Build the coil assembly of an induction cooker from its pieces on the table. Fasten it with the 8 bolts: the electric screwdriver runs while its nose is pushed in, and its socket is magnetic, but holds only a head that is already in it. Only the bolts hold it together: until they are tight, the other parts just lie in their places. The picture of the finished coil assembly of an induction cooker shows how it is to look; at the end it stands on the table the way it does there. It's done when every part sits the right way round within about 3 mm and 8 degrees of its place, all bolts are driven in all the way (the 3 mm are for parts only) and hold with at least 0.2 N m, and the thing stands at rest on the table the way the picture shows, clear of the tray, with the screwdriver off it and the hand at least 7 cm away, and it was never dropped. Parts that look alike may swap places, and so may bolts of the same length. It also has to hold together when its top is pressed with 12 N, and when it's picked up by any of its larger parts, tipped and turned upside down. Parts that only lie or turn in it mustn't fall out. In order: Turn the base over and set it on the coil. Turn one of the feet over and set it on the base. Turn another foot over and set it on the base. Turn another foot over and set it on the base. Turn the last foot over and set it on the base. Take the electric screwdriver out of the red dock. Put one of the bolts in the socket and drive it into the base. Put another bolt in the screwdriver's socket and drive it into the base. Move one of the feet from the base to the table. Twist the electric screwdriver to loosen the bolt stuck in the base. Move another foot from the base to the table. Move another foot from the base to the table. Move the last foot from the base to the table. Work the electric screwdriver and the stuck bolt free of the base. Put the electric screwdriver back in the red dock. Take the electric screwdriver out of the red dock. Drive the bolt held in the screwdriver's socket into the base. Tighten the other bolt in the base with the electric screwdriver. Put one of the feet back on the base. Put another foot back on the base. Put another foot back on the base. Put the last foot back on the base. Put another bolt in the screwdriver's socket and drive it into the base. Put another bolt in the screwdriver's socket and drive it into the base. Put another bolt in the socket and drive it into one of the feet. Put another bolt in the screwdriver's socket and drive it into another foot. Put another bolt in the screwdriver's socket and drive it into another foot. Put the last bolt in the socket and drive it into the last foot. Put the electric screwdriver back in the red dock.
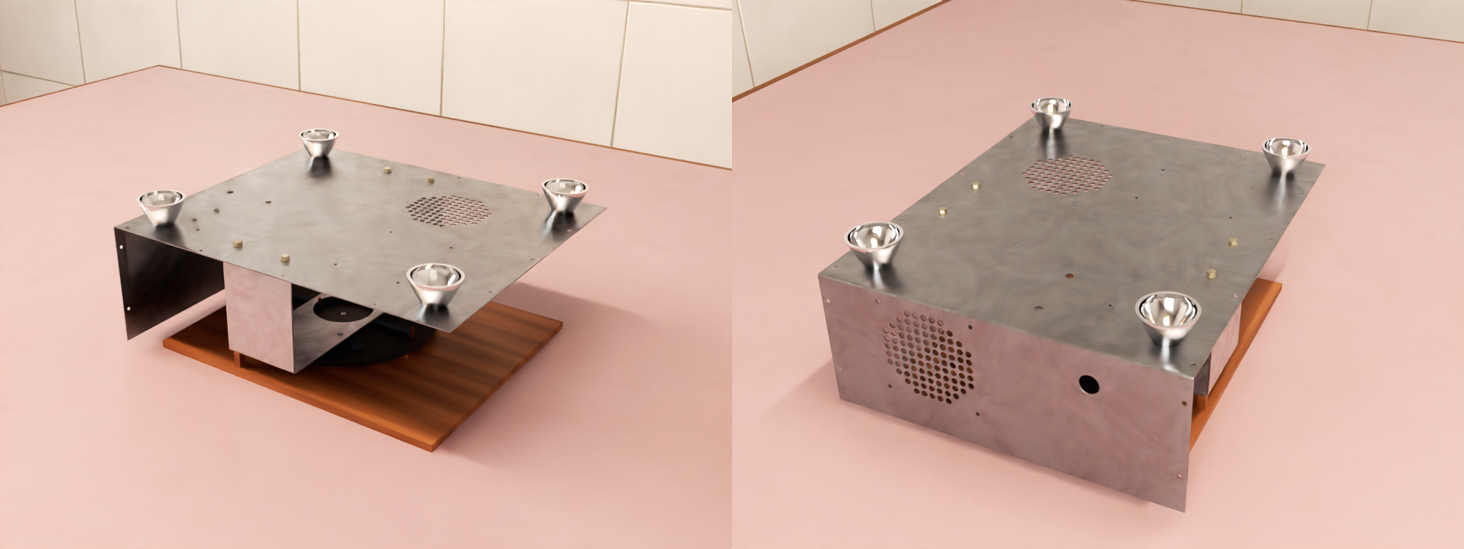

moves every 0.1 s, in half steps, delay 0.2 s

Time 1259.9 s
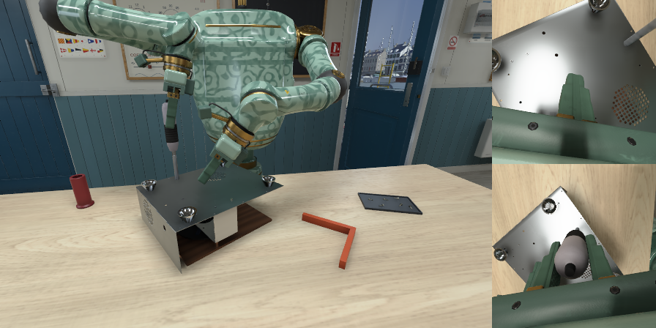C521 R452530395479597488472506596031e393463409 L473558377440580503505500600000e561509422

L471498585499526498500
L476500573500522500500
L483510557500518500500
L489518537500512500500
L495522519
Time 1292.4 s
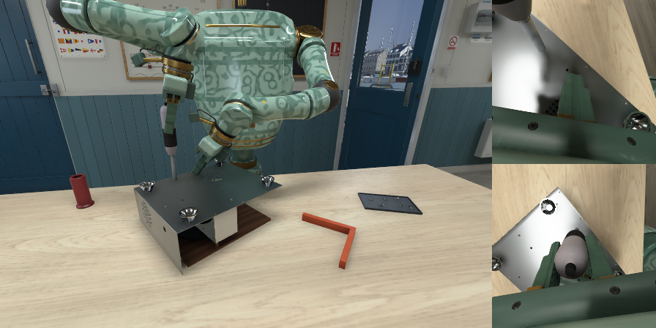C521 R453531389473596501473491596031e400463405 L464564401442580516529501596000e559515426

R502512487504498500500
R501512490
R501512490503500501500
R502512492502500499500
R500512493502498499500
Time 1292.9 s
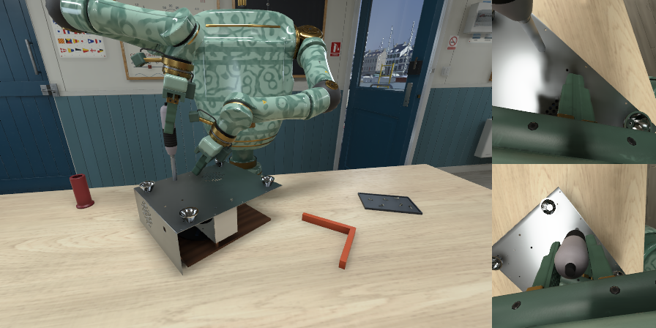C521 R453531389473596500473493596031e400463405 L464564401442580517529501596000e559515426

R500512493502498499500
R500512493502500499500 L506522499
hold
hold
L504522500
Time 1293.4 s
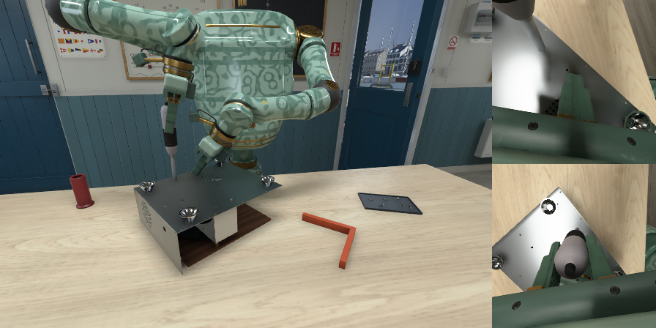C521 R453531389474596499473494596031e399463405 L465564401442580517529501596000e559515426

hold
hold
hold
hold
hold
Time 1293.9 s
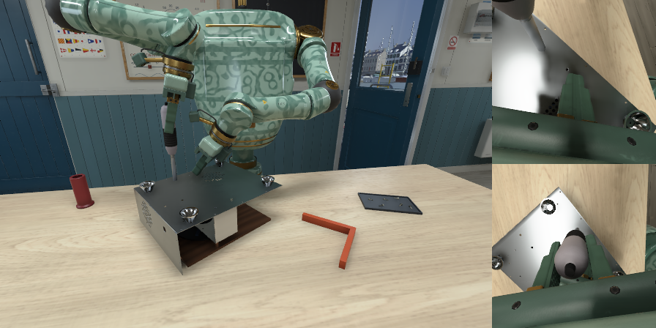C521 R453531389474596499473494596031e399463405 L465564401442580517529501596000e559515426

hold
R500510493
R499506494 L504520500
R500504496502500499500
R500502496500500500500
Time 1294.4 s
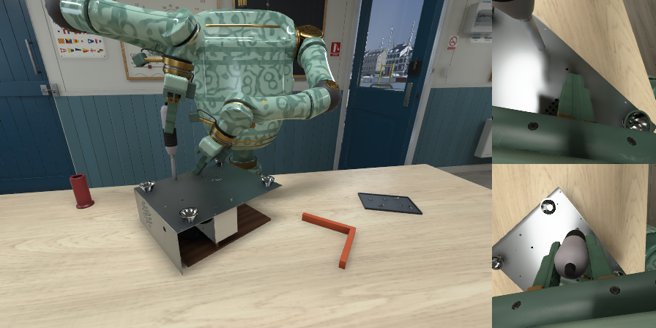C521 R453531389474597499473494596031e399463406 L465564401442580517529500596000e560515426

R498502497 L504518500
R498502497
hold
hold
hold
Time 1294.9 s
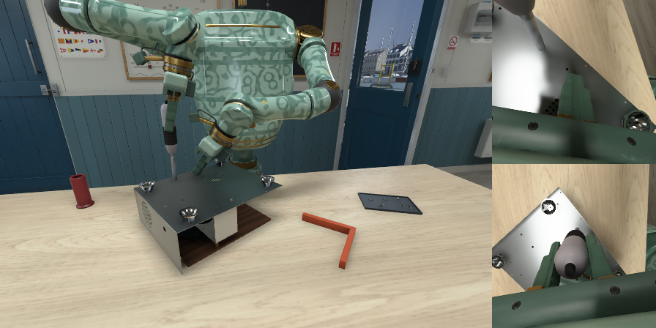C521 R453530390474597497473496596031e398462406 L465564401442580517529500596000e560515426

hold
hold
hold
hold
hold
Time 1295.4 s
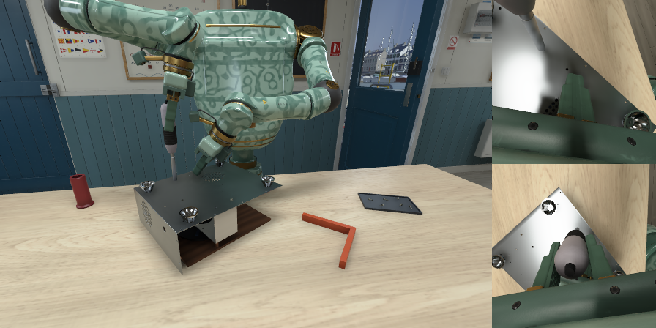C521 R453530390474597497473496596031e398462406 L465564401442580517529500596000e560515426

hold
hold
R497504495503500501500
R498502497500500500500
R499500498
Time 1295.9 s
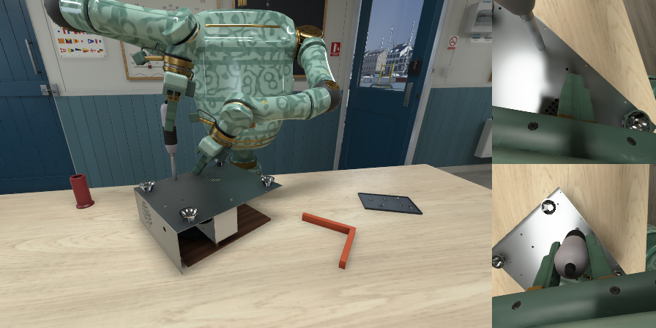C521 R453530390474597497473496596031e398462406 L465564401442580517529500596000e559515426

R501500497500500500500
R501500497500498500500
R501498497501498502500
R501498495501500502500
R501498495
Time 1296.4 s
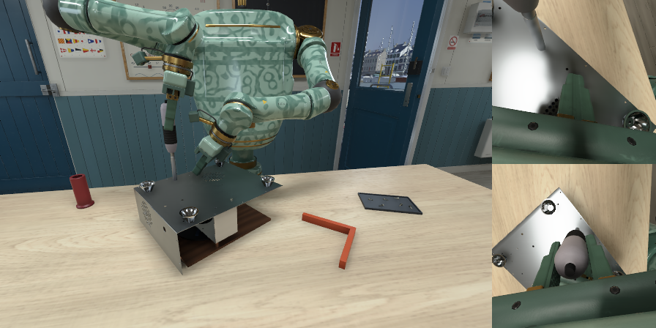C521 R453530391475597494472499596031e397462407 L465564401443580517529500596000e560515426

hold
hold
hold
hold
hold
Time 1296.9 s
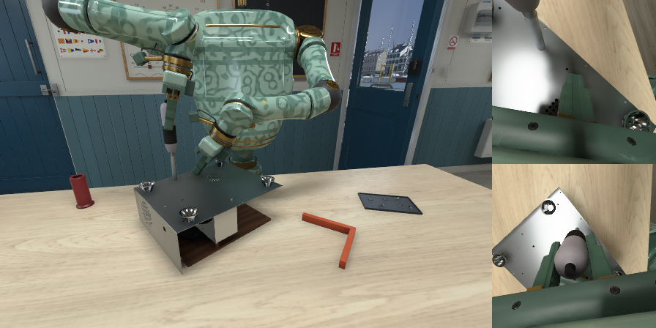C521 R453530391476597494473499596031e397462407 L465564401443580517529500596000e560515426

hold
hold
hold
R501498495501500502500
R501498497500500500500
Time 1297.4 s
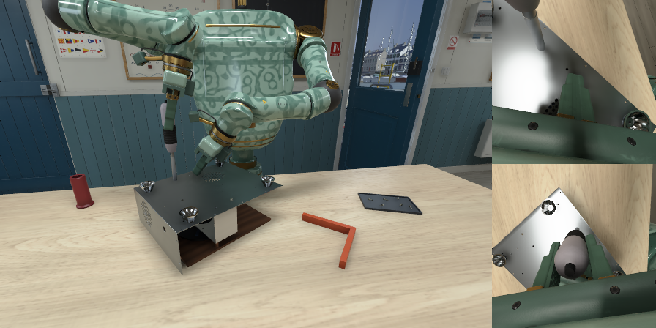C521 R453530391476597494473499596031e397462407 L465564401443580517529500596000e560515426

R501498497497500499500
R501498497
R501498497499498498500
R501498497
R501498497500500500500
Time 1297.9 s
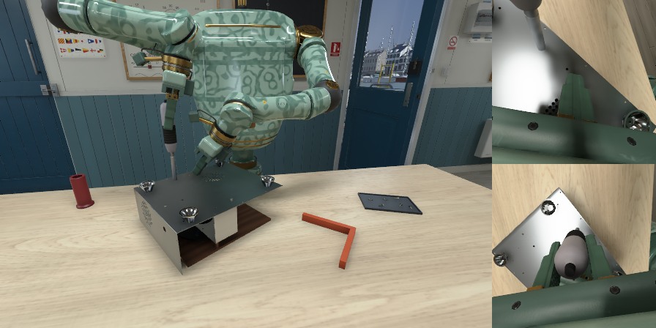C521 R452530392477597492473502596031e395463408 L465564401443580517529500596000e560515426

R502498496
hold
hold
hold
hold
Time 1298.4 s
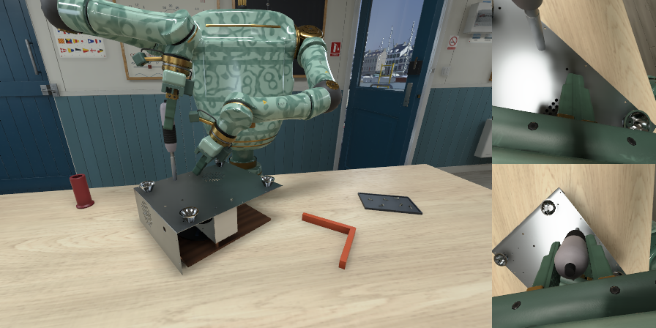C521 R452530392477597491473502596031e395463408 L465564401443580517529500596000e560515426

hold
hold
hold
hold
hold
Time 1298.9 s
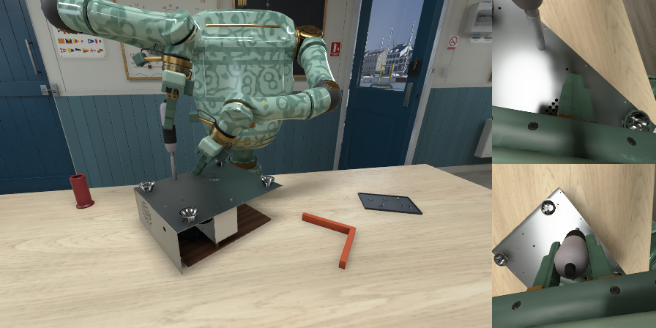C521 R452530392477597491473502596031e395463408 L465564401443580517529500596000e560515426

hold
hold
hold
hold
hold
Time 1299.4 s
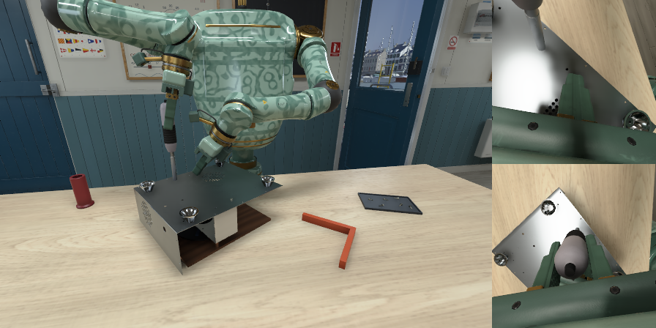C521 R452530392477597491473502596031e395463408 L465564401443580517529500596000e560515426

hold
hold
hold
hold
hold
